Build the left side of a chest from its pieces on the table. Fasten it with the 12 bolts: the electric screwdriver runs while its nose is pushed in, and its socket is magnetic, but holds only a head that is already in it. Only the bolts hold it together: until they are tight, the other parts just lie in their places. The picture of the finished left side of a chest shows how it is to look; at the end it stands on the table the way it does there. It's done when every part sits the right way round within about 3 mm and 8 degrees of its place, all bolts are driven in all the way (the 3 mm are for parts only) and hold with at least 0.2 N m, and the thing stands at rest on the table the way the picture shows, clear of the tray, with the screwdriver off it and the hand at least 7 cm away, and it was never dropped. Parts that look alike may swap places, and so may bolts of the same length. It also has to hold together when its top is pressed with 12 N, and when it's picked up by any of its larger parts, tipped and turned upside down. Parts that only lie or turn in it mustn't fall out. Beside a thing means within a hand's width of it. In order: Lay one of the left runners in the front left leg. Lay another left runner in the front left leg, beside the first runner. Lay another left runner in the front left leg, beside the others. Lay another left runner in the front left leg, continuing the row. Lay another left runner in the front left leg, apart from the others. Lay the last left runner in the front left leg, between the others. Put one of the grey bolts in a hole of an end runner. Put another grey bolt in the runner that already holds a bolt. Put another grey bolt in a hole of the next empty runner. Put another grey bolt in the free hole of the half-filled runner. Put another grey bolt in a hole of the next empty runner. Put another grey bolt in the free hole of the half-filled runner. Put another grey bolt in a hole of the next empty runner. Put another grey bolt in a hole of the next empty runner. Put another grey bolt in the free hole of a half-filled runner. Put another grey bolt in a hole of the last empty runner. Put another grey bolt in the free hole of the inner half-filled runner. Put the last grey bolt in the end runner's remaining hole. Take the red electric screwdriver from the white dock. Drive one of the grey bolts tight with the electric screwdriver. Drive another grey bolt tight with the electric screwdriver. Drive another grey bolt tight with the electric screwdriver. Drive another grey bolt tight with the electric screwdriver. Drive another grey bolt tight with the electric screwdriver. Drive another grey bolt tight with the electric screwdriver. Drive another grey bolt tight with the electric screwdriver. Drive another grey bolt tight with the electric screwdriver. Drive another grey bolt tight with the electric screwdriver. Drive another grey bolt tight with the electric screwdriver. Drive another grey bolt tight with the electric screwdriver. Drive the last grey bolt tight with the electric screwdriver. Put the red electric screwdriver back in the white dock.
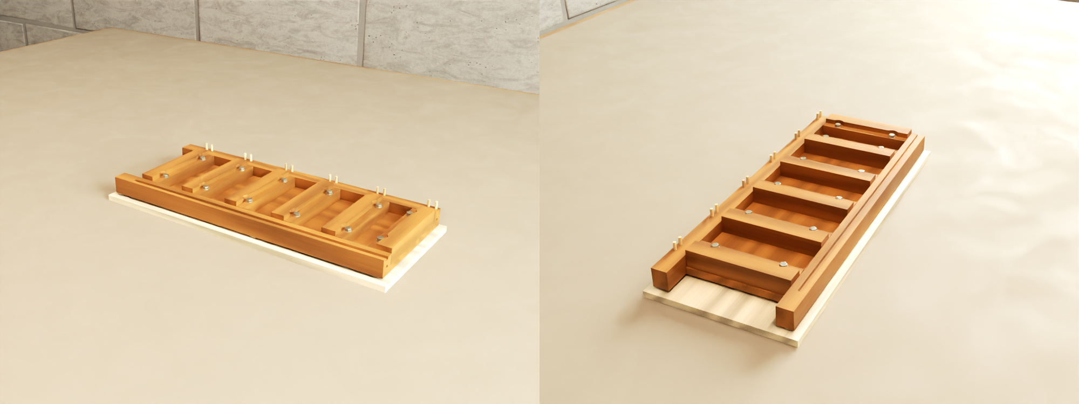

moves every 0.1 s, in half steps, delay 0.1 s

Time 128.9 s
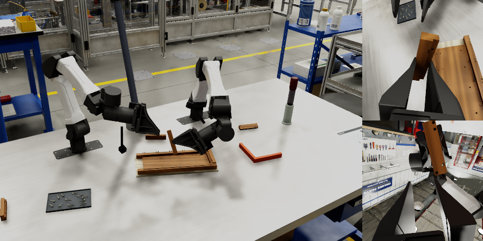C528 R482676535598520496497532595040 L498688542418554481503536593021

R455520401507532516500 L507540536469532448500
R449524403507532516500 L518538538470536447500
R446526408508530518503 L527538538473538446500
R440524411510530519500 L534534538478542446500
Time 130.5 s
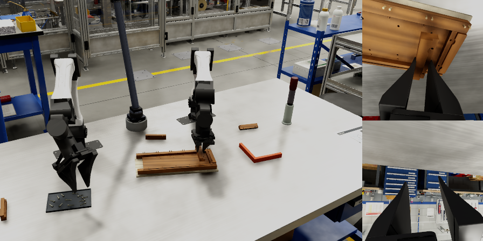C528 R422695481552568448560514579052 L527707563504600496599496516021

R391522486518526513500
R390522495521526512500 L502504501
R393520502521524512503
R394520509520524509500
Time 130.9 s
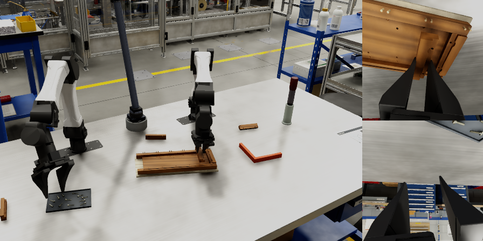C528 R401699480538578450572509569055 L527708563504600496599496516021

R394518514521524507500
R395518519521524507500
R393518522523524508503
R395516532524522507500
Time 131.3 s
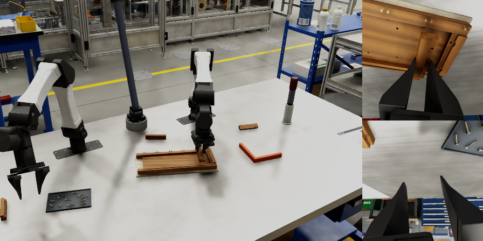C528 R383702483528585455581505558058 L527708563504600496599496516021

R396514538523522504500
R402512543522522501500
R414512543522520501500
R434510536518514501500
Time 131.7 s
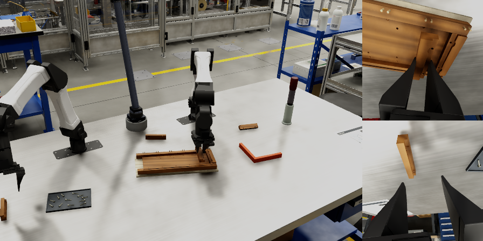C528 R361704491519592466590497544058 L527708563504600496599496516021

R456508526511508501505
R476504514506504501500
R490502506502502501497
hold
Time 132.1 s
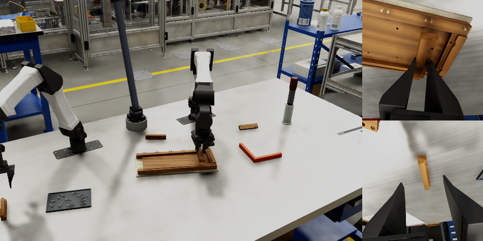C528 R356705494518594470592496540060 L527708563504600496599496516021

R497502501502500501500
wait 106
R497500501500500500495
R498504499495502497500 L502506501
R502510497485504494490 L501510503502498501500
